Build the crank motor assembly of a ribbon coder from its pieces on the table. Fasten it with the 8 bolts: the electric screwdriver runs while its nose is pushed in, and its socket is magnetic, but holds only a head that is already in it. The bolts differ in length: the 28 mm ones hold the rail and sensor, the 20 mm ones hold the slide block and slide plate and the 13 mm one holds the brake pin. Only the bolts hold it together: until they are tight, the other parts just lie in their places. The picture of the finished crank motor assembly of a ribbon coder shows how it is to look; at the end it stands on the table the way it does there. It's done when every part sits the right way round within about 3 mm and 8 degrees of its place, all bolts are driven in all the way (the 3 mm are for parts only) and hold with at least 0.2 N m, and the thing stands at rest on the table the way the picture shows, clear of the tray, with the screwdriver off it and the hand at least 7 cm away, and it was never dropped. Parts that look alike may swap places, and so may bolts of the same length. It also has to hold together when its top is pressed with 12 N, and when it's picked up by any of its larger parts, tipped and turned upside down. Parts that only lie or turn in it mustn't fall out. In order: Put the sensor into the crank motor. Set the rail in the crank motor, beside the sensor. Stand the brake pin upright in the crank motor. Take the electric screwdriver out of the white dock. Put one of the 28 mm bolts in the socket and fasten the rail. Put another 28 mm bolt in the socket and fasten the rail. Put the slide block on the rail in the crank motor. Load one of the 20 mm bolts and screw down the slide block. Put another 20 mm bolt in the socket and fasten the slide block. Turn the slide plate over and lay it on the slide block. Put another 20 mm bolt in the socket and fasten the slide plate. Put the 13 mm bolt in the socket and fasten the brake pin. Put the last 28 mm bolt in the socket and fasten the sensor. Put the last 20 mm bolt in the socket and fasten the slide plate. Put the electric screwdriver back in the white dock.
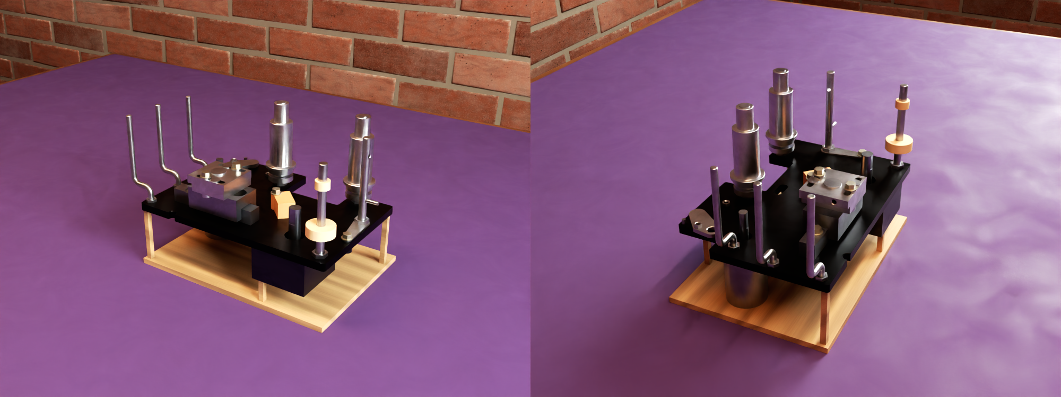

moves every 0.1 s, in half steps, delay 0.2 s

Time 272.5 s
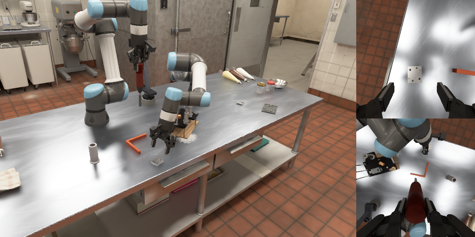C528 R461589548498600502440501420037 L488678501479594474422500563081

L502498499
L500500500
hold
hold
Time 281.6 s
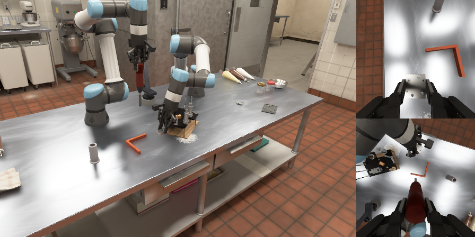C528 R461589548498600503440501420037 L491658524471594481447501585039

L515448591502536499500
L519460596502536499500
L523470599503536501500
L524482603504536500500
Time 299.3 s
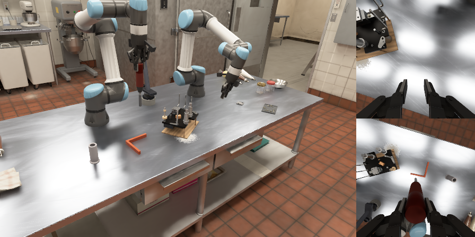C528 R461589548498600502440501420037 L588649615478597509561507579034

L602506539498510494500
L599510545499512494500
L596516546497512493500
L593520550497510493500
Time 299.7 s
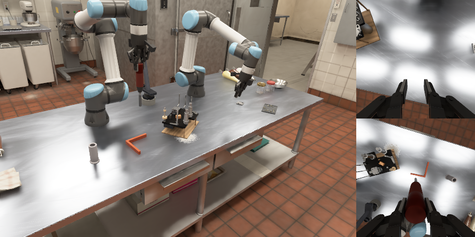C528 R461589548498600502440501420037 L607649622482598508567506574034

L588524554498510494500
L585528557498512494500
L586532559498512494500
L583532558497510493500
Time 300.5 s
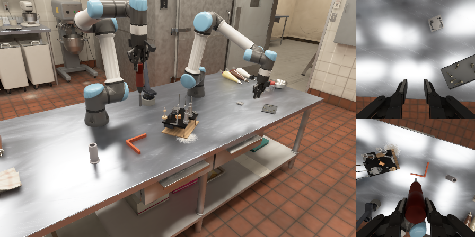C528 R461589548498600502440501420037 L648662648490599505579505561034

L584538560497510493500
L584536560498512494500
L584534560498512494500
L580532560497510493500
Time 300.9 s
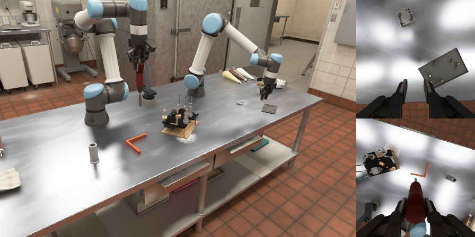C528 R461589548498600502440501420037 L664669660494600503584504555034

L574532557497510493500
L567526550498510494500
L556522539498508496500
L541516530498506496500
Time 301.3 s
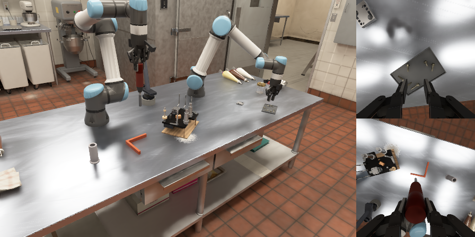C528 R461589548498600502440501420037 L683676674498600501588502547034

L526512521
L514506512
L506504504501500497500
hold
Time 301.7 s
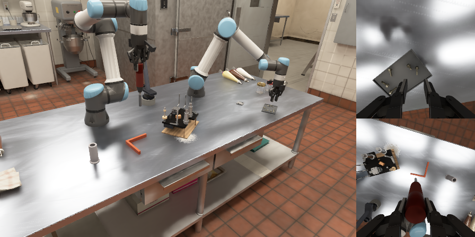C528 R461589548498600502440501420037 L689679678499600500590501544034

hold
hold
hold
L500500500
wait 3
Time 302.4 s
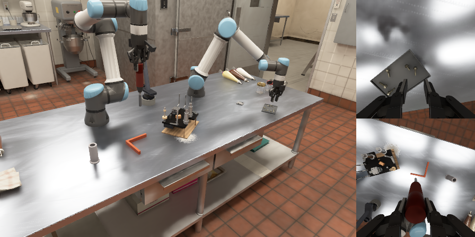C528 R461589548498600502440501420037 L689679679500600500590500544034

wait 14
L500510500500500500477
L498528501
L498542501
L501540502
L501528502
L501518502
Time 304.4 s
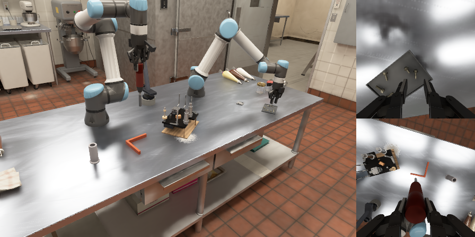C528 R461589548498600502440501420037 L689684679499600500590500544034

L500510500
L500508500500502500500
L500506500
L500504500
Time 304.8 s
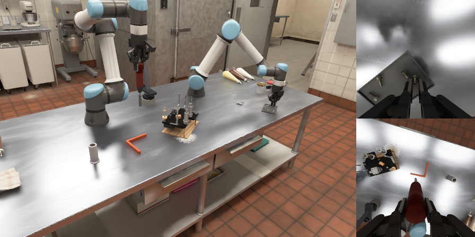C528 R461589548498600502440501420037 L689689679500600500590500544011

hold
L497504499
hold
hold
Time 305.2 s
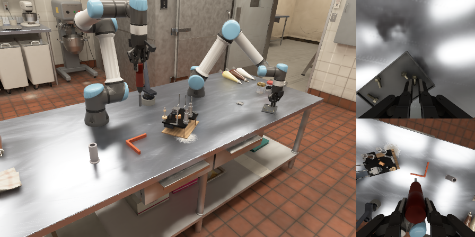C528 R461589548498600502440501420037 L689690679500600500590500544011

hold
hold
hold
hold
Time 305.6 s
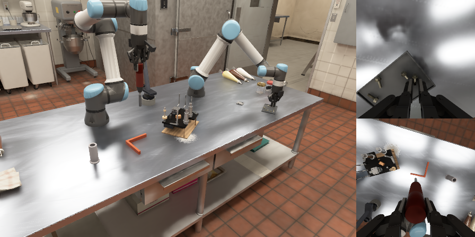C528 R461589548498600502440501420037 L689689679500600500590500544011

hold
hold
L500504500
L503502501
L503502503
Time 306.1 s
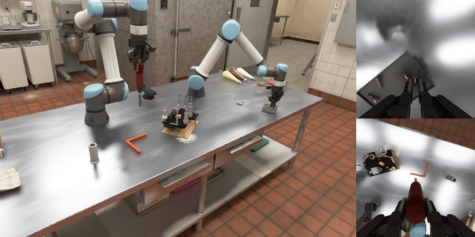C528 R461589548498600502440501420037 L689690679500600500590500544011

hold
L503500501
L502502499
hold
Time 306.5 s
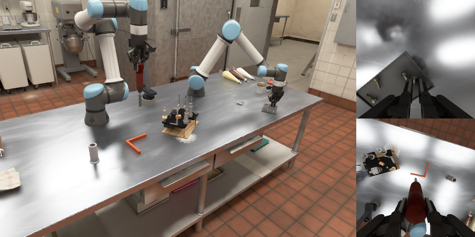C528 R461589548498600502440501420037 L690690679500600500590500544011

hold
hold
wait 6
L500500500500500500489
hold
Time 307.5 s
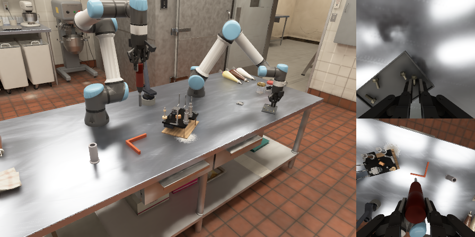C528 R461589548498600502440501420037 L690690679500600500590500544011

hold
hold
hold
hold
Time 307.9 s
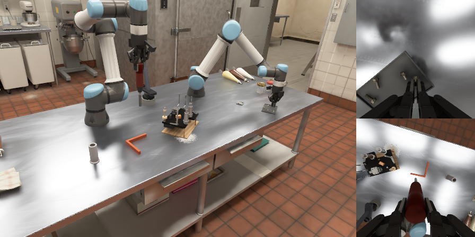C528 R461589548498600502440501420037 L690690679500600500590500544004

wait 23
R505498502 L500494500
R521498513 L497474499
R539500525 L487458495501498502500
R558502540 L465454484504492509500
R573502549 L443462474507488517500
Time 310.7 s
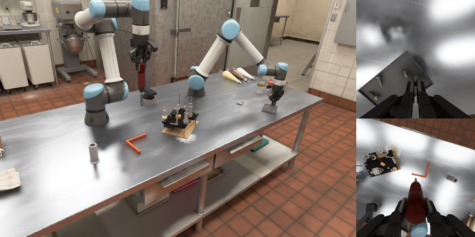C528 R465590551498600502440500420037 L689685679500600500590500544004

R579502553 L426472464511484521500
R583502556 L412480457514480527500
R584502555 L409482454514480529500
R586502555 L408484457514480529500
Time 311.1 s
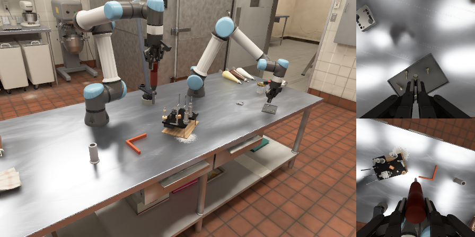C528 R482591562497600502440500420037 L674678672485599507583509555004

R585502557 L408484459514480529500
R583502558 L411484460514478529500
R583502558 L413486459513478529500
R584500560 L413486459513480529500
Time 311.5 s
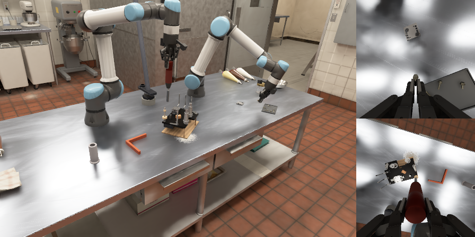C528 R501592574497600501440499420037 L654675662465593514571517568004

R583500558 L412484457514480527500
R583502558 L411482455514478527500
R583504558 L411484455513478529500
R584504560 L409484454513478529500
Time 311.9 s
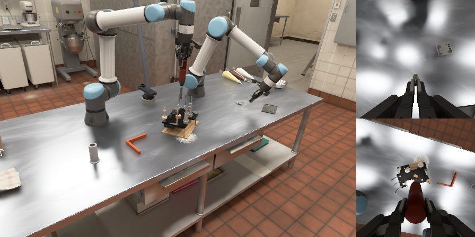C528 R519592587497600501440499420037 L635671653446583515556522580004

R585502557 L409482454513478529500
R586500555 L411482453512480528500
R587502552 L411486455514478529500
R585502551 L411486455514478529500
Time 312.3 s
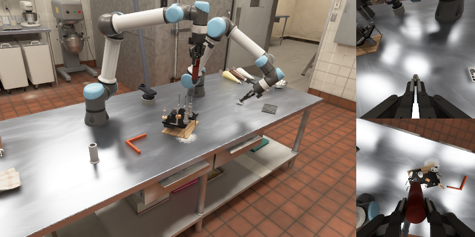C528 R538593600497600501440499420037 L615667643429569513538523589004

R577504548 L414486456513478529500
R564506542 L415484458512478528500
R546514531 L412484457512478528500
R530518520 L410486456514478527500
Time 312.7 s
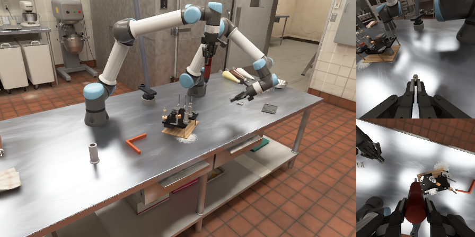C528 R554594611497600501440500420037 L596664634415552507520519596004

R515518511 L409486454514478527500
R505512502 L411486455514478527500
R500506500 L416486455514478527500
R500504500 L424486459511480526500
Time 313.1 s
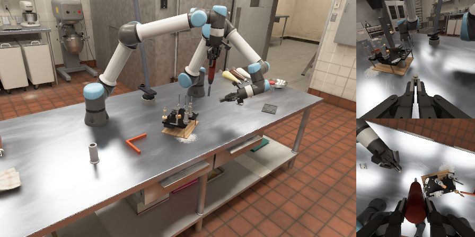C528 R559599614498600502440500420037 L576661624406534498502510599004

R500502500 L436488466509482520500
L449490476507484517500
L462492483505490513500
L476494490503494507500
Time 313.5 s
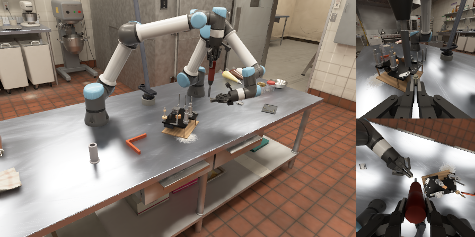C528 R559600614498600502440500420037 L562658617403520488488502599004

L489498494502496504500
hold
L500500500
hold
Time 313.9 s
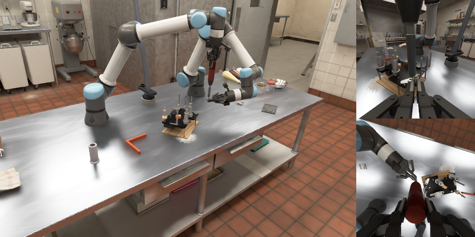C528 R559600614498600502440500420037 L559657616402517486485500599004

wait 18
R499498503
R492502508
R489506509
R493506505
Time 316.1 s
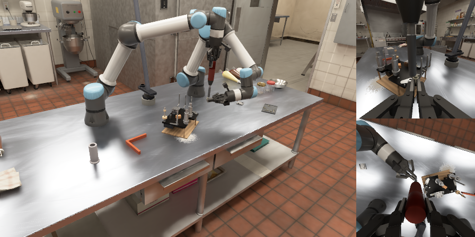C528 R558600614498600502440500420037 L559657616402517486485500599004

R498502501
R500500500
R500500500500496500500
R500500500500480500500
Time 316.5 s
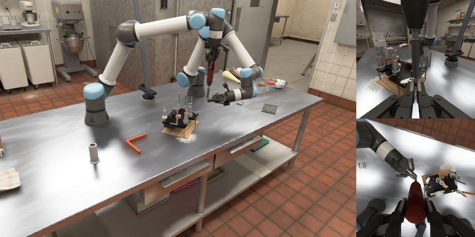C528 R557601615498600502440500420037 L559657616403517486485500599004

R500500500500468500500
R500500500500462500500
R503498501500462500500
R503498501500462500500
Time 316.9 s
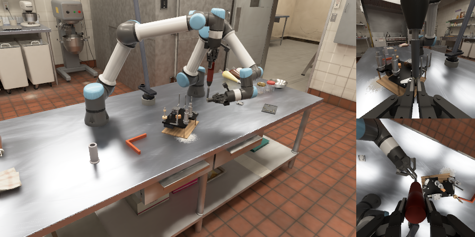C528 R557601615498600501458500409037 L559657616403517486485500599004

R501500502500462500500
R500500500502462499500
R500498500502462499500
R501498502500462500500
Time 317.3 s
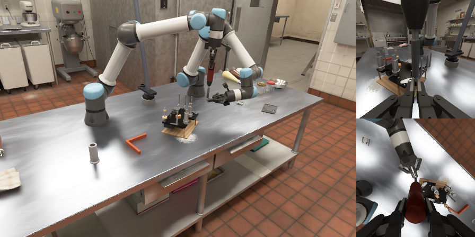C528 R557601615497600501486500401037 L559657616403517486485500599004

R499498503500462500500
R500500500500462500500
R500500500502462499500
R501500502500462500500
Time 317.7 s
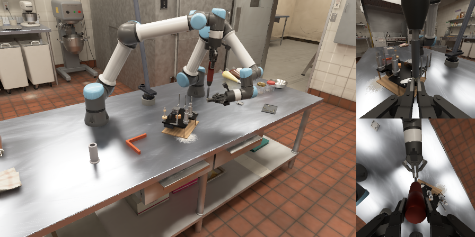C528 R557601615497600500512501401037 L559657616403517486485500599004

R501500502500462500500
R501500502500462500500
R500500500500462500500
R501500502500462500500
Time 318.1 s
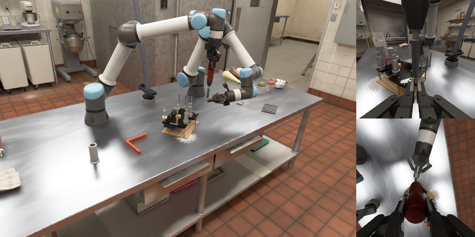C528 R558602616497600499544501410037 L559658616403517486485500599004

R501498502500468500500
R498498501500482500500
R498500501
hold
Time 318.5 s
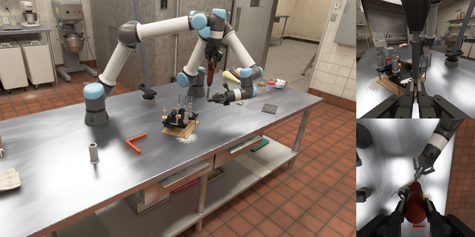C528 R558602616497600499563501422037 L559657616402517486485500599004

R500500500
hold
hold
hold
hold
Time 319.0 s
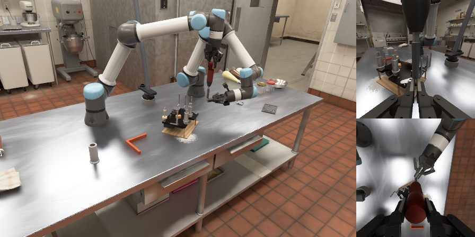C528 R557602616497600499563501422037 L559657616402517486485500599004

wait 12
L500500500500500500514
L500500500500500500512
hold
hold
hold
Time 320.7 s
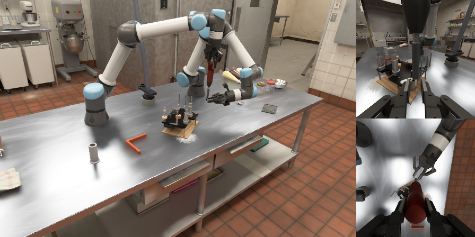C528 R557603616496600499563501422037 L559657616403517486485500599018

hold
hold
hold
hold
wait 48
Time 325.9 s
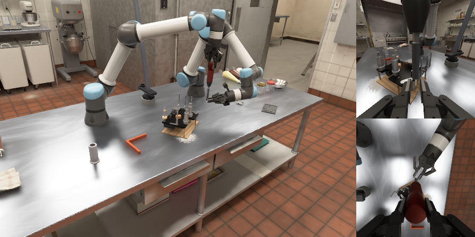C528 R557602616497600499563501422037 L559657616403517486485500599018

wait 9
L502500499
R483496496 L517500504
R464496491 L538498508500500500516
R444494485501500497500 L554502514498504494500
R429498480 L561508520495510487500
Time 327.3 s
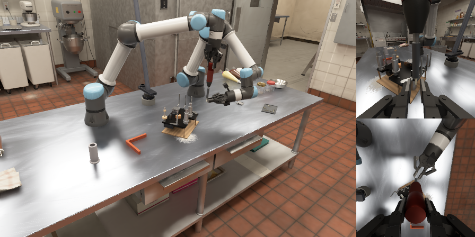C528 R555603615496600499563501422037 L561657616403517486485500599018

R416496477 L566512528490514481500
R409498476 L569514536487518475500
R408494474499500498500 L572514537486520471500
R410494473 L569514536485520469500
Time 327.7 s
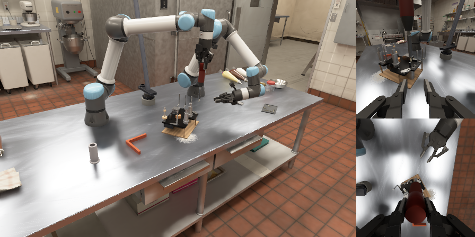C528 R539603611498600500563501422037 L575659621404527491493507600034

R416492477 L572514537485520469500
R429494480 L570516537487520469500
R449500487 L570518537487520471500
R463510490 L573516539487520469500
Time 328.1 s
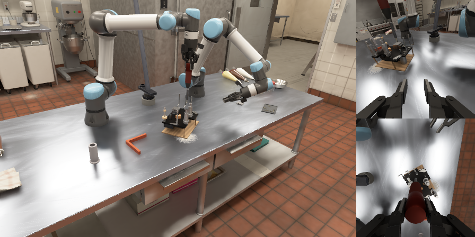C528 R522602606499600500563500422037 L589662628410544499508517598034

R476518495 L574516536485520469500
R486520497 L574516536485520469500
R494516496 L573518539487520469500
R498508496 L570516537487520469500
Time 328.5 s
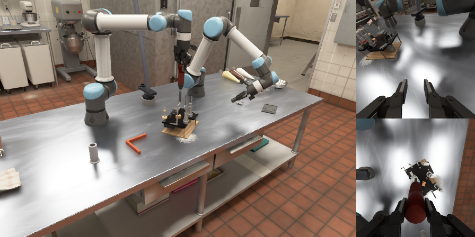C528 R512605604499600500563501422037 L607666638424564506528524593034

R499504498 L569516536487520469500
R500504500 L571516535487520469500
R502504499 L573516534487520469500
R502502499 L574516536487520469500
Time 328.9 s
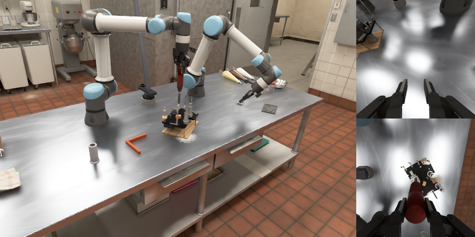C528 R512608603498600500563501422037 L622670646441580508546526585034

L574514536485520469500
L573510534485520469500
L569510536487520469500
L569510536487520469500
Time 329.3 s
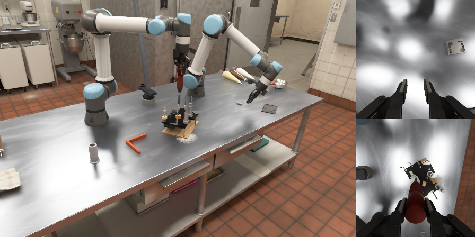C528 R512609603498600500563501422037 L636673652457590506561524576034

L572510537487520469500
L572512537487520469500
L572512537485518469500
L571512535486518471500
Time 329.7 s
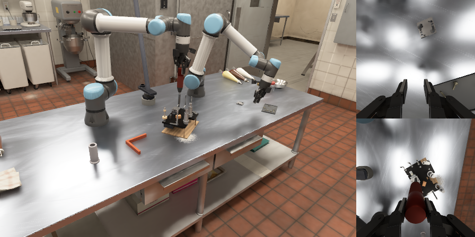C528 R512609603498600500563501422037 L654675661481598500577515562034

L560512529489516474500
L549510523491512478500
L536506517493510483500
L524504511495508487500
